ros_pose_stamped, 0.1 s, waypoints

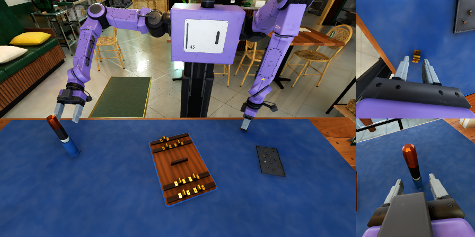R 526 -559 161, 87 1 -50, 1 -100 0, 70. L 347 250 43, -1 0 -100, 90 -43 -1, 36. Base. Camera 989 -58 634, -74 -5 -68, -9 100 2
right_pose: {position: {x: 0.5255, y: -0.5585, z: 0.1607}, orientation: {x: -0.865, y: -0.006, z: -0.501, w: 0.002}}
right_gripper: {position: 0.0696}
left_pose: {position: {x: 0.3473, y: 0.2498, z: 0.0431}, orientation: {x: -0.846, y: -0.534, z: 0.003, w: 0.002}}
left_gripper: {position: 0.0363}
base: {forward: 0.0000, left: 0.0000, turn_left: 0.000}

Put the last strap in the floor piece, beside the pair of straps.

right_pose: {position: {x: 0.5251, y: -0.5586, z: 0.1604}, orientation: {x: -0.865, y: -0.007, z: -0.501, w: 0.001}}
left_pose: {position: {x: 0.3491, y: 0.2520, z: 0.0191}, orientation: {x: -0.846, y: -0.533, z: 0.003, w: 0.001}}
